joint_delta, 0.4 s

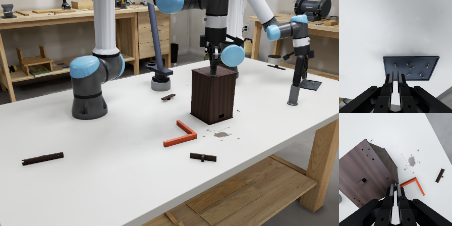R joints 25 3 105 108 90 -26, 452 -87 227, 0 0 -100, 79 -62 0, 6. L joints -51 -1 144 155 82 147, 429 610 67, 24 8 -97, -30 95 0, 9. Camera 1212 -871 544, -72 55 -42, 61 79 0

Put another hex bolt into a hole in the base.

R500501502503500500505 L513582500586502513501
